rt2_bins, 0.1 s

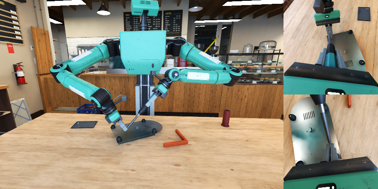R 501 -69 85, -21 48 -85, 91 41 0, 2. L 447 49 202, 29 -63 -72, -96 -18 -23, 28. Base. Camera 1146 82 431, -97 -9 -24, -9 100 -1

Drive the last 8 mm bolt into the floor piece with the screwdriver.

0 128 128 128 128 128 128 254 128 128 128 128 128 128 255 128 128 128
